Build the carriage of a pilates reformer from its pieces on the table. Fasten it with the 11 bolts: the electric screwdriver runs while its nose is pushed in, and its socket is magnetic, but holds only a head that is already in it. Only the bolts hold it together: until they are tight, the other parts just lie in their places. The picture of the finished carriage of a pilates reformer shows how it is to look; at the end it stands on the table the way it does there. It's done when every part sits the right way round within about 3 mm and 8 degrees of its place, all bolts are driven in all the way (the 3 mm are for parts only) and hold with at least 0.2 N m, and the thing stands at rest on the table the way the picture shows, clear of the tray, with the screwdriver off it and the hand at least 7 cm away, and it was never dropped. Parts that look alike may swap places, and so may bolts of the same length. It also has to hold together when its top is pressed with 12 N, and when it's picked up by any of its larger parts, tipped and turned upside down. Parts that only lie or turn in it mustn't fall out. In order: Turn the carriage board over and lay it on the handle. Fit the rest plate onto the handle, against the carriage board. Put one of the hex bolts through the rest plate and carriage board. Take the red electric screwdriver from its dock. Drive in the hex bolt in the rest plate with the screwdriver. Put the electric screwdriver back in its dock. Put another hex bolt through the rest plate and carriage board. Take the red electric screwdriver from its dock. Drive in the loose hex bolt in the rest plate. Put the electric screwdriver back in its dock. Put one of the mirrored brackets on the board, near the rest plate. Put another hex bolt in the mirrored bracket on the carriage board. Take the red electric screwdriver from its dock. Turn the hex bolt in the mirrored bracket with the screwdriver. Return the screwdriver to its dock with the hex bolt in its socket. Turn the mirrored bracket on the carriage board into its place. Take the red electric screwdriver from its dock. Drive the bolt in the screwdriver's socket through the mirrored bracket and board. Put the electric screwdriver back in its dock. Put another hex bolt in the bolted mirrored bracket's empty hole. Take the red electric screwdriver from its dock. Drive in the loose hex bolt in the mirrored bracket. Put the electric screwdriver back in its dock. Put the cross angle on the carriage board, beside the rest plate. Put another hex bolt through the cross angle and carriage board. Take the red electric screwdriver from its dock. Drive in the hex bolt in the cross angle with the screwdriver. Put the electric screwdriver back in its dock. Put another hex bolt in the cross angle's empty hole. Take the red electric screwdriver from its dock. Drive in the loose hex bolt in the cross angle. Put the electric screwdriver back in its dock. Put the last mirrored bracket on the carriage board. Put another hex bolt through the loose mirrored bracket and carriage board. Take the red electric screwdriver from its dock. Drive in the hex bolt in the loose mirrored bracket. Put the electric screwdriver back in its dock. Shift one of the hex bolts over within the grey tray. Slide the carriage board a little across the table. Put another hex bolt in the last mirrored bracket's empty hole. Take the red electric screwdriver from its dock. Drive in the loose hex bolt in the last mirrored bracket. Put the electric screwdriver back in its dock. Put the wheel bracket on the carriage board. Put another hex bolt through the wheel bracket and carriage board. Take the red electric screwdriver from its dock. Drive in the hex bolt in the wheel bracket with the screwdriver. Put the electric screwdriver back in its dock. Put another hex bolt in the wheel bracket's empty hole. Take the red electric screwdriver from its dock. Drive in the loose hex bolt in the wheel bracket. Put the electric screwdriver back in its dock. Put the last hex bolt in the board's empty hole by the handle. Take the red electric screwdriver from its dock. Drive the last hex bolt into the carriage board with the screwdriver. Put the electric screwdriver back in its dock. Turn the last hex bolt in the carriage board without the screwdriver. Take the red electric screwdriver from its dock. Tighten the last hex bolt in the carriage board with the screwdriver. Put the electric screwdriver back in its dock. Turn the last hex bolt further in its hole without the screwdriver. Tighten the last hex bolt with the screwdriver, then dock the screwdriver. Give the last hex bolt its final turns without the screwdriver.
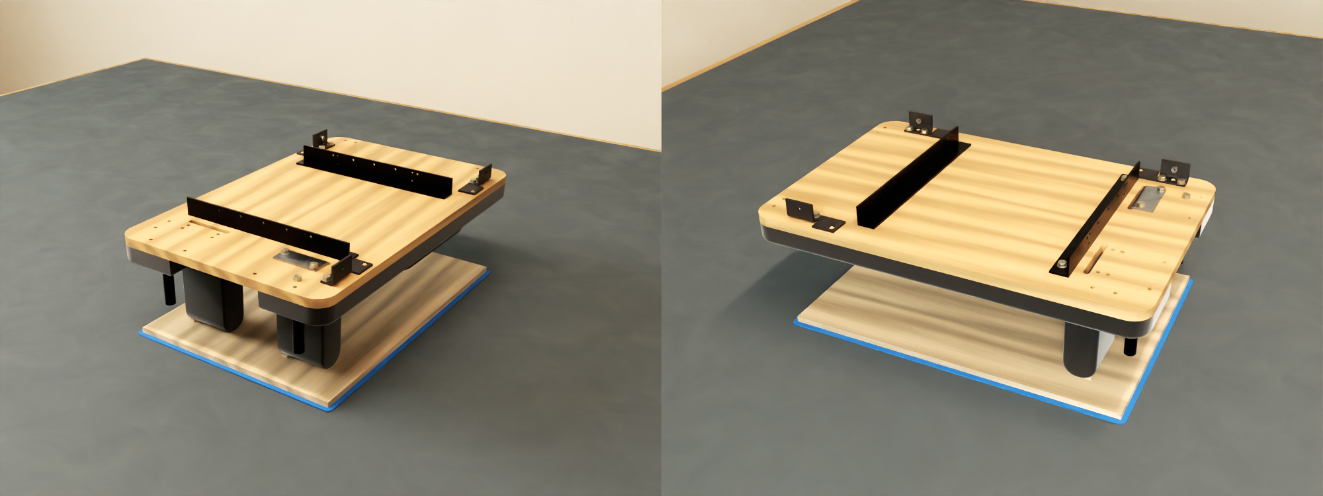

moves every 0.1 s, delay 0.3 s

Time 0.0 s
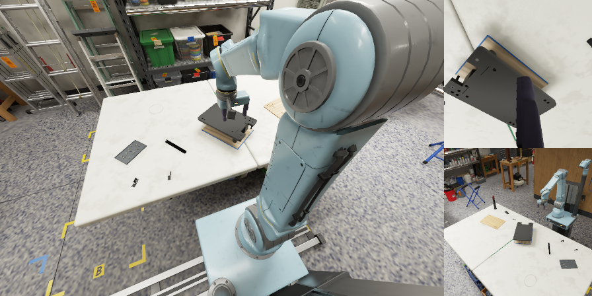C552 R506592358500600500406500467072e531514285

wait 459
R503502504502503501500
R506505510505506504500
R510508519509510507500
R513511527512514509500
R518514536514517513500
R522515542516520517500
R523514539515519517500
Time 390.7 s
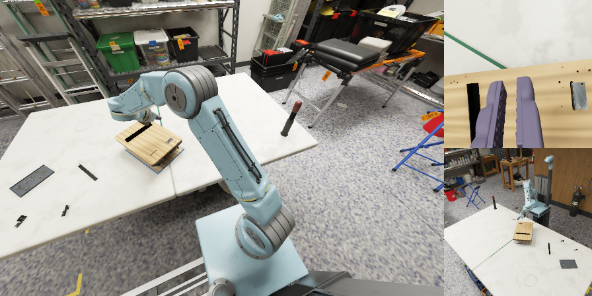C552 R424616389519573565586519453011e482545325

R454501492506490491500
R460502494505492492500
R470502496504493494500
R480501498503495496500
R490500499502498498500
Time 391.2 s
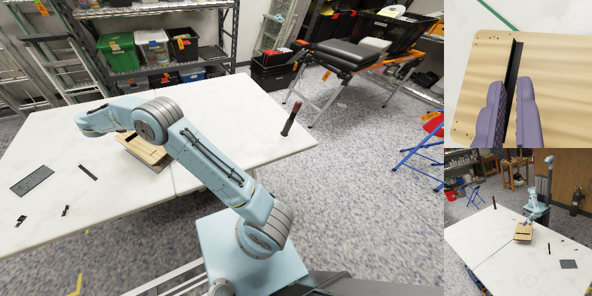C552 R397618385517562577597506475011e461562319

hold
hold
hold
hold
hold
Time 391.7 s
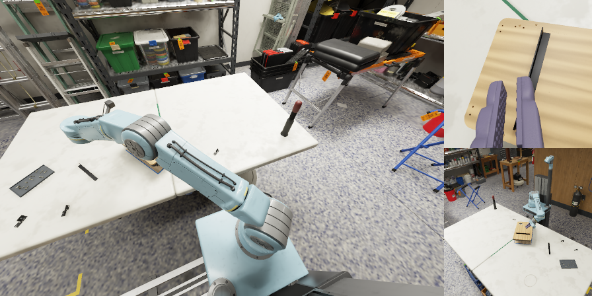C552 R387618384515557581598500481011e454570316

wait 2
B500502500
B500507500
B499515501
B499524501
B500532501
B499539501
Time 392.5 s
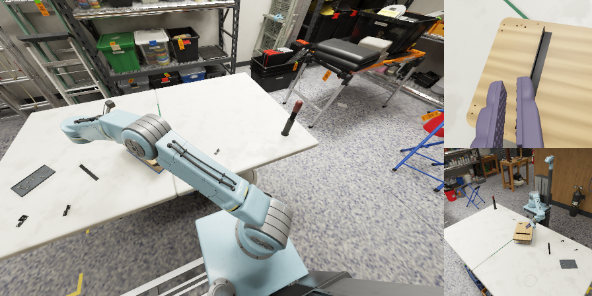C552 R387618384515557581598500481011e455570316

B498546501
B499552502
R500501501 B499556502
B498560502
B498565502
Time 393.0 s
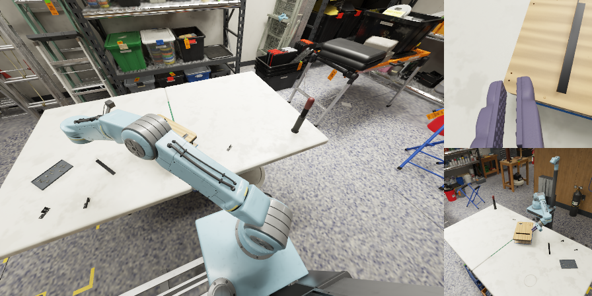C552 R387618384515557581598500482011e457570317

B499566502
B499567502
B499567503
B499566503
B499564502
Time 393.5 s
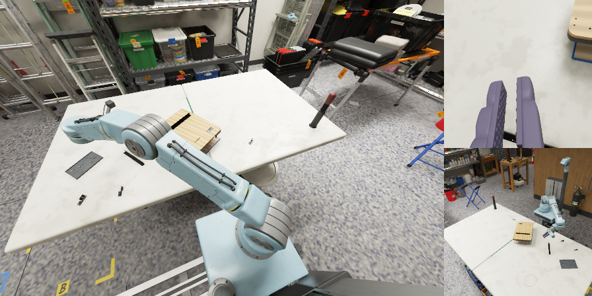C552 R387618384515557581598500481011e458570317

B499560502
B499557502
B500552502
B500546501
B500539501
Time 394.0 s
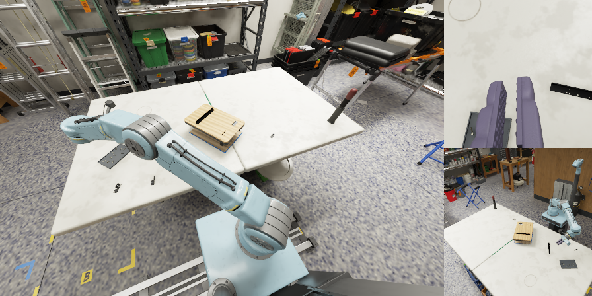C552 R388618384515557581598500481011e457570317

B500532501
B500524501
B500516501
B500508500
hold
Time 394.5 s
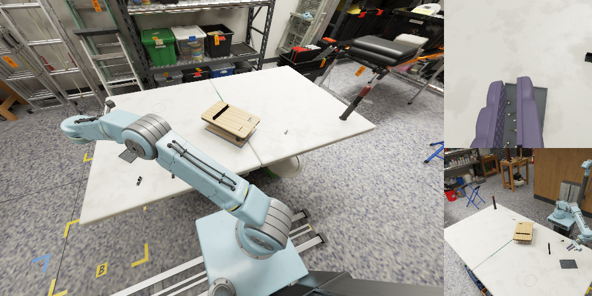C552 R388618384515557581598500481011e456570316

hold
hold
hold
hold
hold
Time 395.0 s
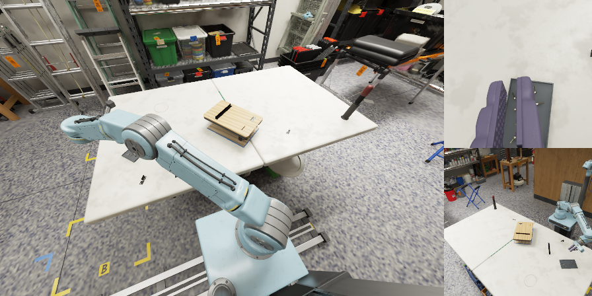C552 R388618384515557581598500481011e454570316

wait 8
R500504501
R501510501
R503519503
R504526505500501500500
R505535506
R504540506
R506544506500501500500
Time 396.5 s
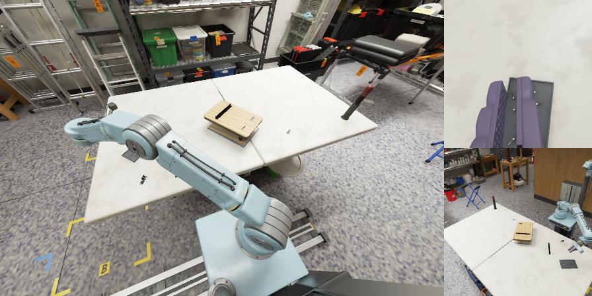C552 R388622385515557581598500481011e454571317

R506544506
R506541505
R505537504500501500500e497520509
R503530503
R502522502
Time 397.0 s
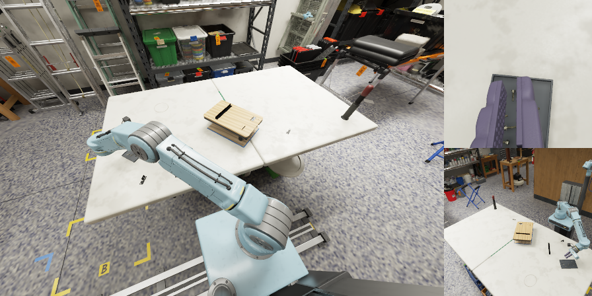C552 R391644388517557581598500480011e451581320

R500515499
R500510499
R500505499
R500503500
hold
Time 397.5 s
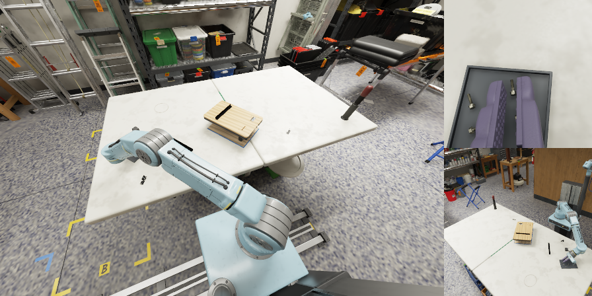C552 R393660389518557580598500479011e449590323

hold
hold
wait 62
R499500500500499500500
R497500501500497500500
R497502502500496500500
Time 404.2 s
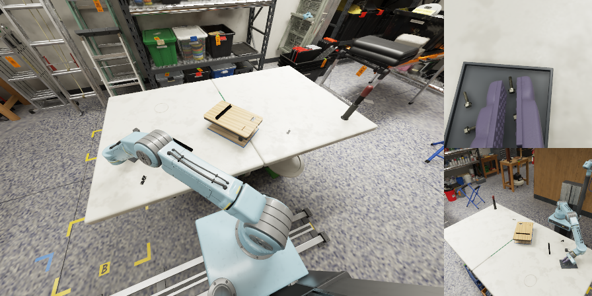C552 R392662389518557580598500479011e449591323

R499504501
R500504500
R500503500
R500502500
R500502500
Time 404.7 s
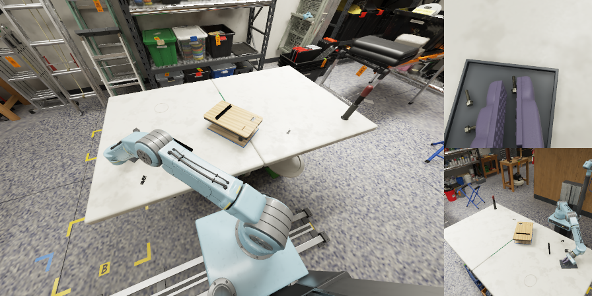C552 R392663390514557581598500483011e449591323

hold
R500501499
R500501499
R500501500
R500502500
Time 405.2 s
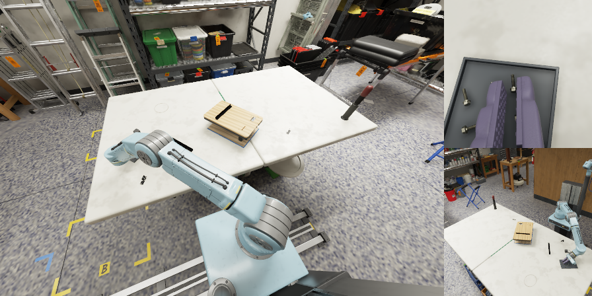C552 R392664390514557581598500483011e449592323

hold
R500501500
R500501500
R500500500
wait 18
R500500501
R499500502
R499500503
R499500502
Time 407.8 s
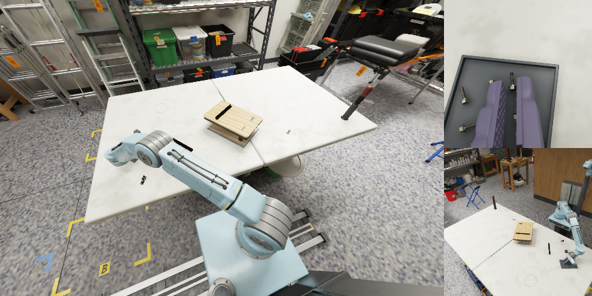C552 R392664389514557581598500483011e449593323

hold
hold
R500500500500500500497
hold
hold
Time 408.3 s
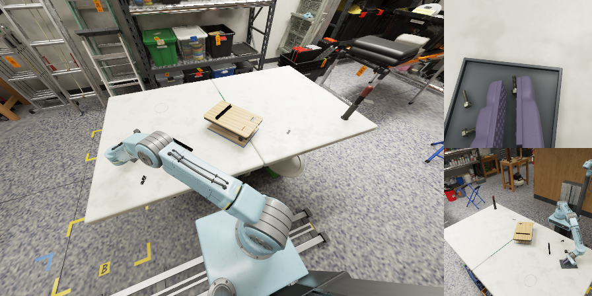C552 R391664390514557581598500483011e449593324

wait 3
R500499500
hold
R500499500
R500498500
R499496499
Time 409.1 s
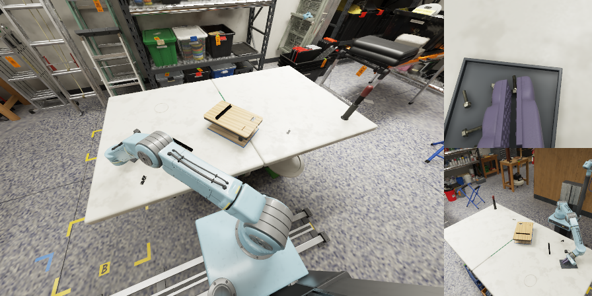C552 R391664390514557581598500483007e449593324

R499496499
hold
hold
hold
hold
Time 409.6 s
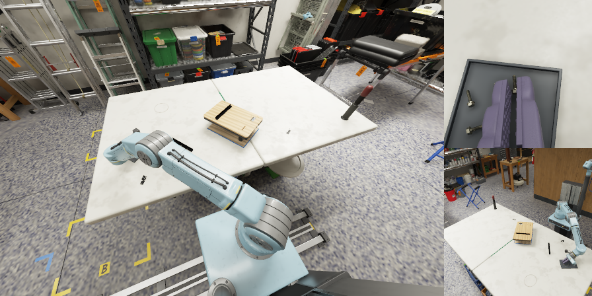C552 R391663390514557581598500483007e449592323

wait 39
R500496500
R500489500
R501479500
R502470501500501501500
R510464503499502504500
R522462504498504508500
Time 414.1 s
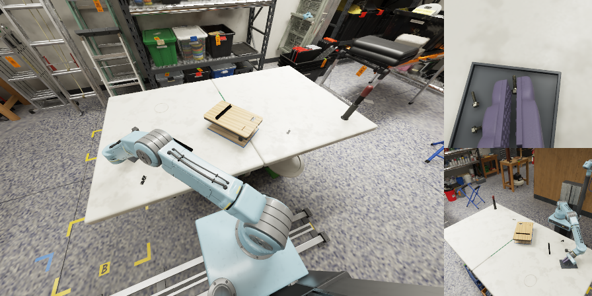C552 R391659390514557581598500483007e449591323

R535468506498507513500
R544480508497510517500e538454516
R550489510496511519500
R552493510496511519500
R553496509495512519500
